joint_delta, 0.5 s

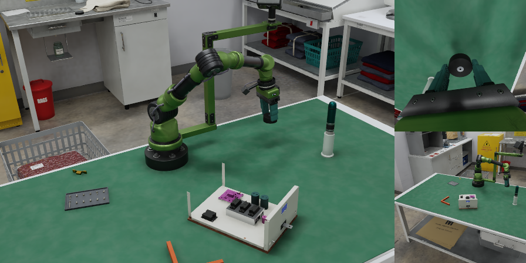R joints -18 44 79 106 -71 75 6, 109 411 136, 1 14 -99, -100 7 0, 54. Camera 1417 -569 905, -79 40 -46, 47 88 -4

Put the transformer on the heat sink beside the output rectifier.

R698467518551522473539494
